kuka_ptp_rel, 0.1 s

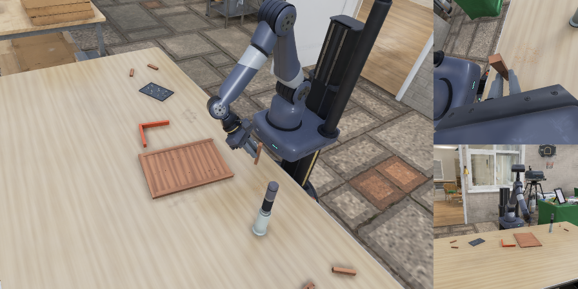R joints -4 36 103 35 75 -131, 346 144 866, -46 53 -71, 85 49 -19, 14. Torso joints 430. Base. Camera 955 715 1641, -44 -59 -68, -84 54 8

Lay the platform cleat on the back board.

PTP_REL {A1 1.49, A2 0.13, A3 -1.49, A4 -2.32, A5 1.29, A6 8.52}
GRIP(0.1)
